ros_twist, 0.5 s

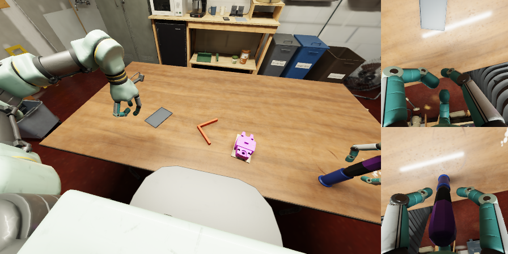R 379 -510 154, 4 -1 -100, -70 -72 -2, 56, tips 0 -36 147, 31 18 146, -31 18 147. L 422 330 190, 0 0 -100, 21 -98 0, 9, tips 0 0 146, 16 -10 109, -16 -10 109. Base. Camera 99 16 567, 61 14 -78, 22 -98 0

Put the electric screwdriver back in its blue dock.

right_twist: {linear: {x: 0.001, y: 0.002, z: 0.176}, angular: {x: 0.00, y: 0.00, z: 0.00}}
right_gripper: {position: 0.056}
right_thumb: {thumb_x: 0.000, thumb_y: 0.000, thumb_z: 0.000}
right_index: {index_x: 0.000, index_y: 0.000, index_z: 0.000}
right_middle: {middle_x: 0.000, middle_y: 0.000, middle_z: 0.000}
left_twist: {linear: {x: 0.000, y: 0.000, z: 0.000}, angular: {x: 0.00, y: 0.00, z: 0.00}}
left_gripper: {position: 0.010}
left_thumb: {thumb_x: 0.000, thumb_y: 0.000, thumb_z: 0.000}
left_index: {index_x: 0.000, index_y: 0.000, index_z: 0.000}
left_middle: {middle_x: 0.000, middle_y: 0.000, middle_z: 0.000}
cmd_vel: {linear: {x: 0.000, y: 0.000}, angular: {z: 0.000}}
